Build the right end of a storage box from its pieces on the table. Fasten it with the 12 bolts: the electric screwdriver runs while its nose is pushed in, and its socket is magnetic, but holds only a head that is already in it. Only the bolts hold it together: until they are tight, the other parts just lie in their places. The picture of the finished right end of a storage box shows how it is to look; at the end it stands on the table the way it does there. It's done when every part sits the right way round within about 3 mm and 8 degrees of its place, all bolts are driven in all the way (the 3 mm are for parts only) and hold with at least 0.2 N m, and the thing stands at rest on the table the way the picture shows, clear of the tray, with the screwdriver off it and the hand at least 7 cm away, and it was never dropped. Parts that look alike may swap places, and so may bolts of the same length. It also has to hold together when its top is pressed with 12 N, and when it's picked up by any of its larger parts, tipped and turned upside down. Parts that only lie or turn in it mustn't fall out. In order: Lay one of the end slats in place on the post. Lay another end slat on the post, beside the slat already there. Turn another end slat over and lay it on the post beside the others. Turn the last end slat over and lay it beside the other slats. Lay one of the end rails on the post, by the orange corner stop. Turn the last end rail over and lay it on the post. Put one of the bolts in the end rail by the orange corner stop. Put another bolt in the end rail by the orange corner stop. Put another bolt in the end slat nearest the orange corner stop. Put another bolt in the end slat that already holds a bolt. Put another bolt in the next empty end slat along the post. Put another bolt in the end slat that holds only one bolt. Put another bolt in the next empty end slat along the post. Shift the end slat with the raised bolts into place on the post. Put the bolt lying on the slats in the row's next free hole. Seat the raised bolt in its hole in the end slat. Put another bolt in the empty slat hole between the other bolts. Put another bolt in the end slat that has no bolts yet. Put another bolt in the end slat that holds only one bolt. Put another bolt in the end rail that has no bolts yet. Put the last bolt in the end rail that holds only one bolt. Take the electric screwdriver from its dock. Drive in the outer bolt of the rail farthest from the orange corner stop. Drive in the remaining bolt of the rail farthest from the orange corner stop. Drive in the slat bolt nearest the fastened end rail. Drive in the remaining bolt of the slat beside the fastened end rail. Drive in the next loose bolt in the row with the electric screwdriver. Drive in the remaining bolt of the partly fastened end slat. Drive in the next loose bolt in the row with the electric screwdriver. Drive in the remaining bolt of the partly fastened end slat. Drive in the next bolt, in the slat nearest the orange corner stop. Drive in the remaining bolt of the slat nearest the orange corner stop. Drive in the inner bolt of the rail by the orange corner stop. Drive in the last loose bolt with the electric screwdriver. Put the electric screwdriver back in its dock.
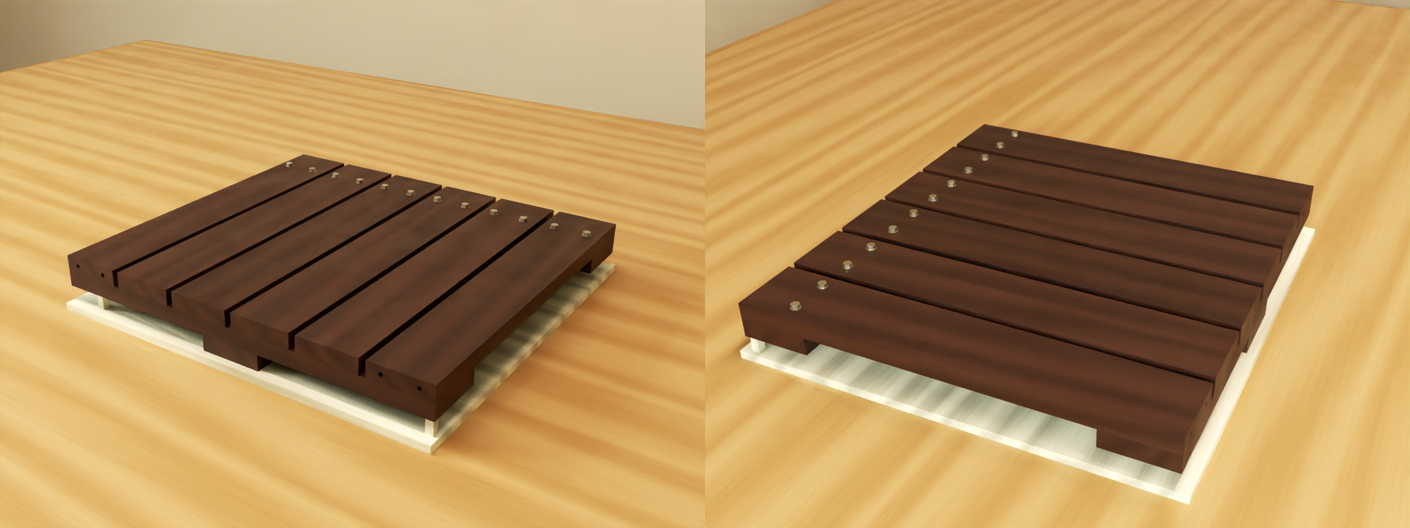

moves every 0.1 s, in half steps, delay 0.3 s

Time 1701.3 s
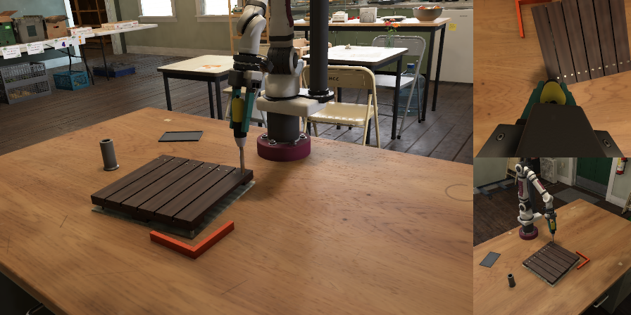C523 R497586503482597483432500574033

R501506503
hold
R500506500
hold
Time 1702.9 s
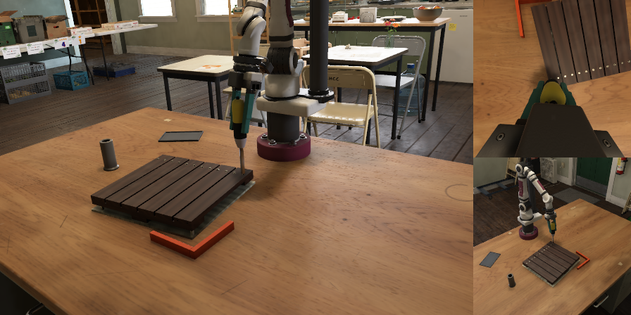C523 R497587503482597483432500573033

R499506502
hold
R499506502
R500506500
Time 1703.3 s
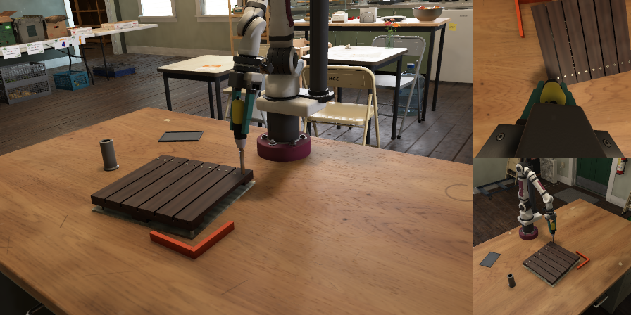C523 R497587503482597483432500573033

hold
R500506500
hold
R499506502
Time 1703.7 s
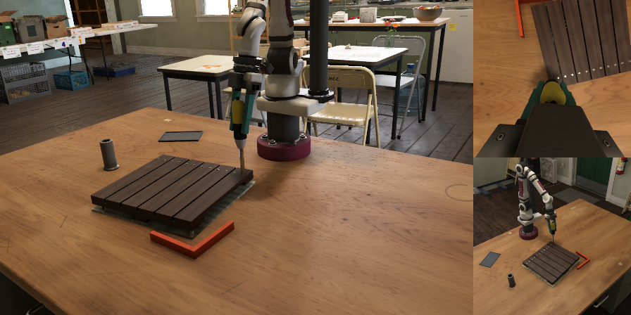C523 R497587503482597484432500574033

hold
R499506502
hold
R500508500
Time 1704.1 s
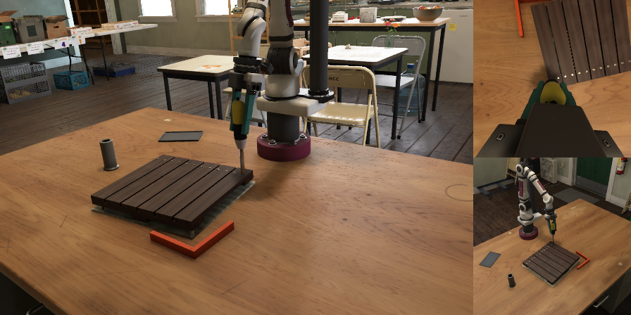C523 R497587503482597483432500573033

hold
hold
R501506503
hold
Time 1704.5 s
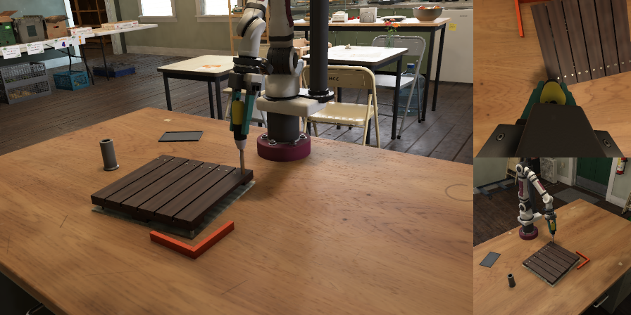C523 R497588503482597484432500574033

hold
R500508500
hold
hold
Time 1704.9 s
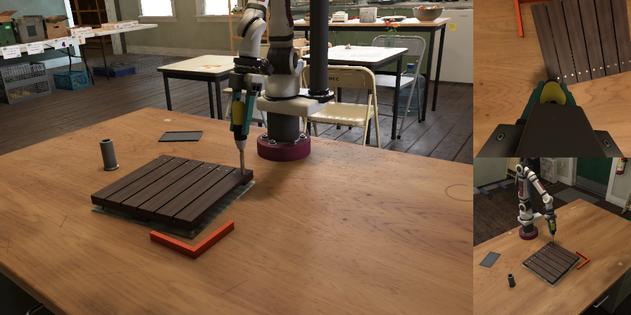C523 R497588503482597483432500574033

hold
hold
hold
hold
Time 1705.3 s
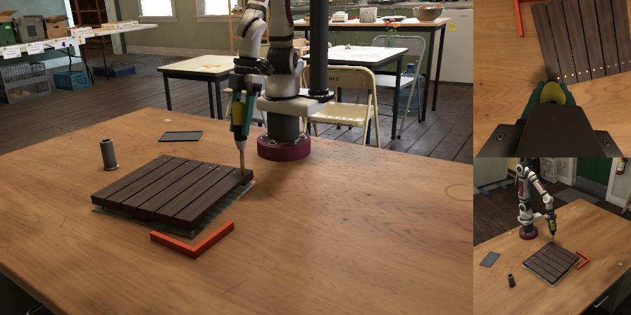C523 R497588503482597484432500573033

hold
hold
hold
hold
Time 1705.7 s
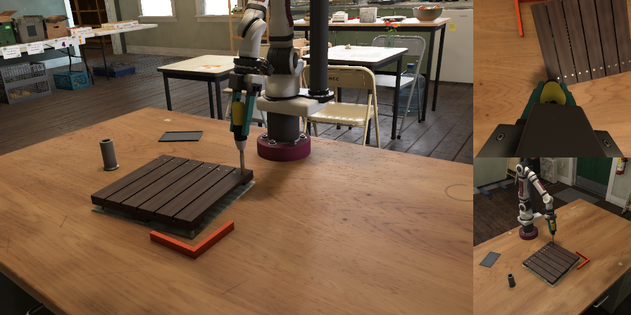C523 R497588503482597483432500573033

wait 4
R500496500
R499484502
R483468509
R461450520
R435446530
R413454536
R403462542
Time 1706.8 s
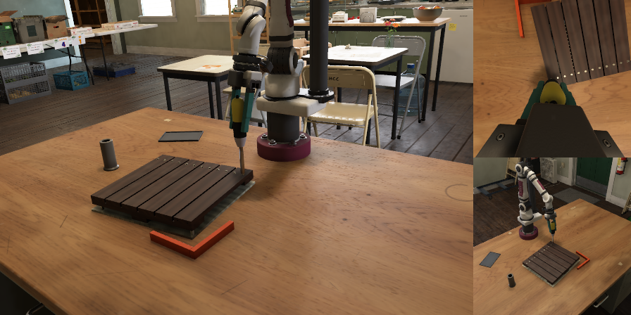C523 R495583504483597483432500573033

R400468547
R400468547
R400470547
R400474547
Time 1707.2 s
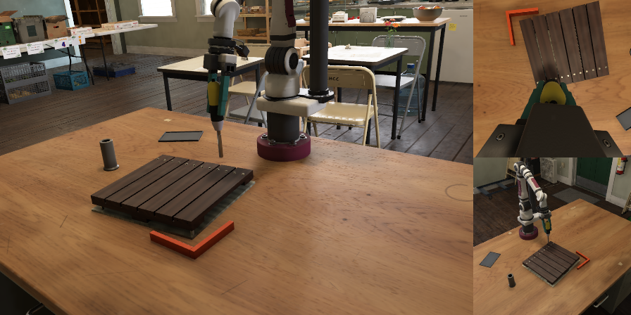C523 R478575511484597483432501573033

R398480546
R398484546
R397486545
R397488545
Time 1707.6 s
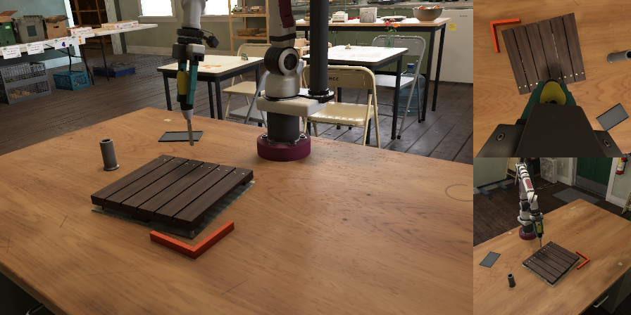C523 R458569521483597483432501573033

R395492544
R394496546
R393500548
R395504549
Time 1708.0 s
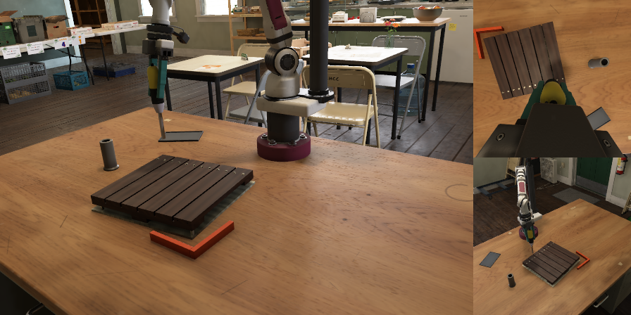C523 R437567530483597483432501573033

R396508552
R396510552501500503500
R398510551
R410524542
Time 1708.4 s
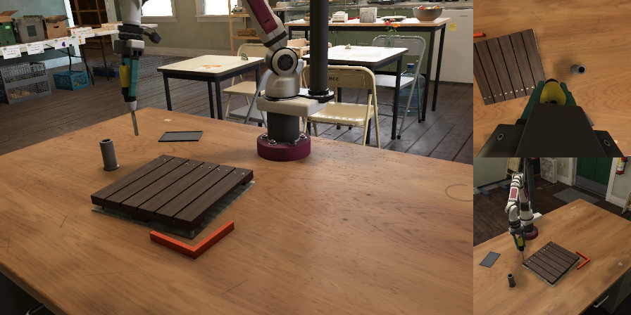C523 R416568540483597483432501573033

R428548531
R456576517
R482594508
R495590504
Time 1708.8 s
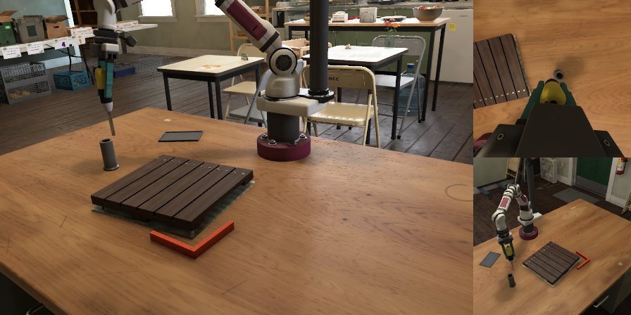C523 R397572549483597483432501573033

R499570502
R499548502
R500530500
R500516500
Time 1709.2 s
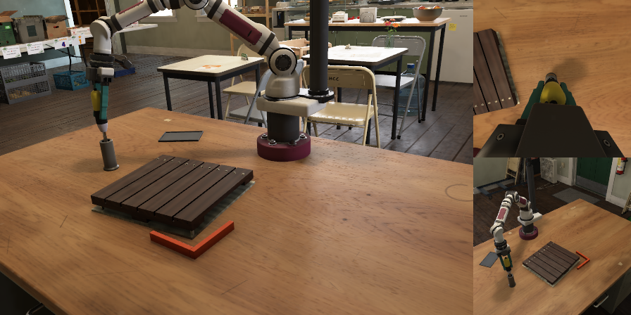C523 R393590551482597483432500573033

hold
R499500502
hold
hold
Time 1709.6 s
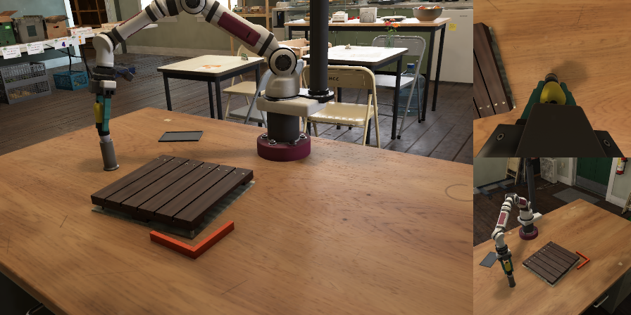C523 R393596551483597483432501573033

hold
R499502502502500501533
hold
hold
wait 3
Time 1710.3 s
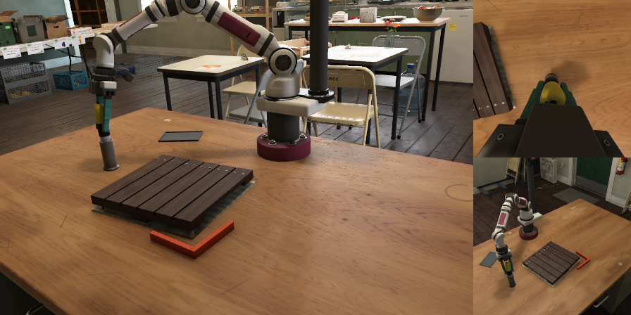C523 R393596551482597483432500573048

hold
R502492501
R504480505
R508460507
R510440510
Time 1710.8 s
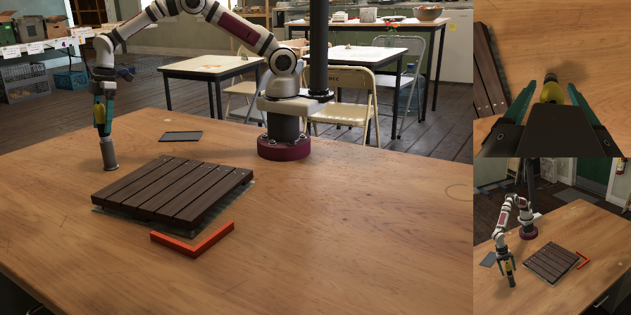C523 R393596551482597484432500573066

R514426512
R516422513501500498500
R516422513
R514426512
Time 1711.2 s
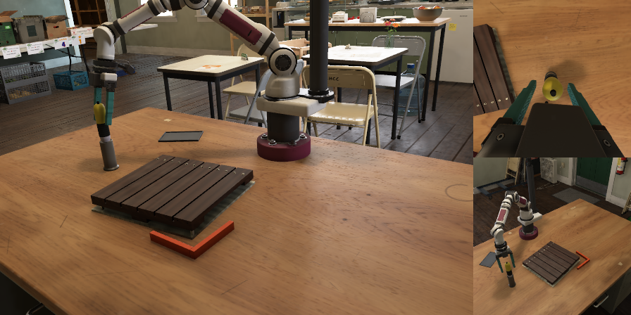C523 R394587552482597484432500573066

R511442509
R506462506
R503480502
hold
